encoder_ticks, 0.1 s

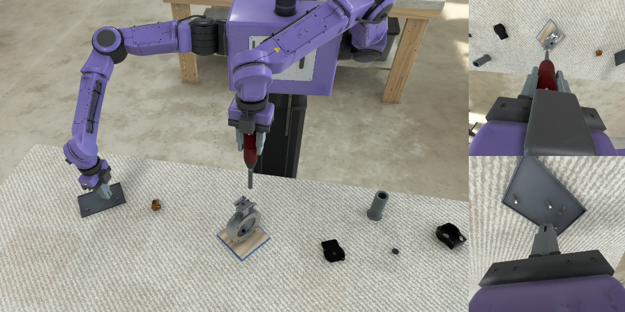R joints 104 80 44 83 -59 -69 -65, 429 -544 52, 0 8 -100, -99 16 2, 3. L joints 141 -8 48 73 1 -89 66, 490 -61 377, 1 0 -100, -17 -98 0, 35. Torso joints 780. Camera 1136 -5 1008, -69 -10 -72, -12 99 -3
3235,2962,2547,2992,1377,1263,1312,3,3652,1959,2593,2876,2063,1033,2803,35,780

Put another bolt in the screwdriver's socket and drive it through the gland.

3294,2982,2550,3059,1458,1165,1545,0,3769,2062,2605,3046,2075,1042,2815,25,780
